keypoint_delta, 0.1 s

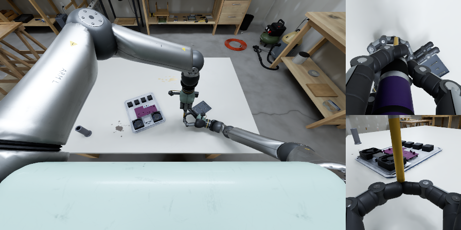R 72 685 378, -94 4 35, 35 0 94, 0, tips 0 -9 128, 23 90 139, 0 4 130, -23 93 137. L 75 564 385, 2 100 5, 14 -6 99, 24, tips 0 11 144, 23 -3 147, 0 -31 146, -23 7 141. Base. Head 0 60. Camera 756, 0 87 50, 100 0 0

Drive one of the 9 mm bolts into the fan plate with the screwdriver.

R500500500t500504497i500503498m500497499r500499501 L500500501504501481501499511t500481490i500502499m500528490r500500500 B500500500
